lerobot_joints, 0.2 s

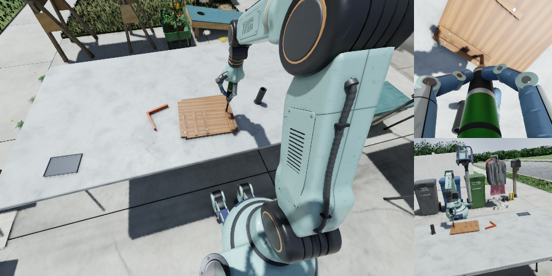R joints 5 22 88 3 59 -5, 508 -34 163, -1 2 -100, 100 -1 -1, 28, tips 0 -24 146, 18 -4 142, -3 23 142. Torso joints 180. Base. Head -14 62. Camera 38 195 650, 46 -11 -88, -24 -97 0
{"j1.pos": 4.5, "j2.pos": 22.1, "j3.pos": 88.3, "j4.pos": 2.7, "j5.pos": 59.3, "j6.pos": -4.9, "grip.pos": 20, "thumb_x.pos": 0.0, "thumb_y.pos": -24.2, "thumb_z.pos": 146.0, "index_x.pos": 18.3, "index_y.pos": -4.0, "index_z.pos": 142.2, "middle_x.pos": -3.4, "middle_y.pos": 22.6, "middle_z.pos": 141.6, "t1.pos": 180.1, "forward.pos": 0.0, "left.pos": 0.0, "turn_left.pos": 0.0, "pan.pos": -14.0, "tilt.pos": 61.9}

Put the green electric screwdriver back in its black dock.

{"j1.pos": 4.2, "j2.pos": 23.4, "j3.pos": 89.0, "j4.pos": 1.6, "j5.pos": 57.5, "j6.pos": -4.0, "grip.pos": 38, "thumb_x.pos": 0.0, "thumb_y.pos": -32.2, "thumb_z.pos": 147.0, "index_x.pos": 34.3, "index_y.pos": 18.1, "index_z.pos": 147.2, "middle_x.pos": -32.4, "middle_y.pos": 19.6, "middle_z.pos": 146.6, "t1.pos": 179.5, "forward.pos": -0.1, "left.pos": 0.1, "turn_left.pos": 0.0, "pan.pos": -14.2, "tilt.pos": 61.8}
